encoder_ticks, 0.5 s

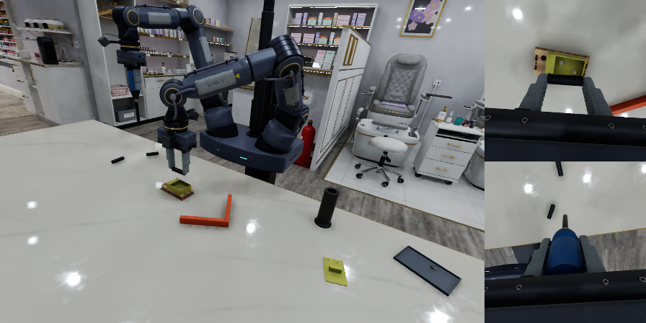R joints -12 5 -16 90 -19 84 2, 403 -320 1042, 0 0 -100, -6 -100 0, 37. L joints -7 53 28 78 -42 71 -131, 521 21 853, -3 0 -100, -3 100 0, 48. Torso joints 430. Base. Camera 978 500 1192, -79 -44 -43, -52 85 8
1909,2109,1869,3073,1836,3002,2070,37,1966,2651,2362,2930,1576,2856,561,48,430,0,0,2048

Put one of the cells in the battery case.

1909,2108,1869,3072,1836,3004,2070,0,1982,2675,2362,2937,1555,2831,507,42,430,0,0,2048
